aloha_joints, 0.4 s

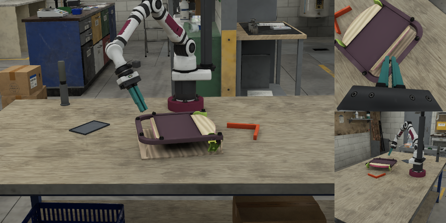R joints 35 41 89 17 69 59, 430 -153 132, 25 44 -86, 72 -68 -14, 6. Camera 2108 45 635, -95 -6 -29, -5 100 -3
[0.617, 0.711, 1.559, 0.302, 1.212, 1.035, 0.08]

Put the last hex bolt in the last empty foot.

[0.496, 0.769, 1.558, 0.577, 1.284, 0.795, 0.00]
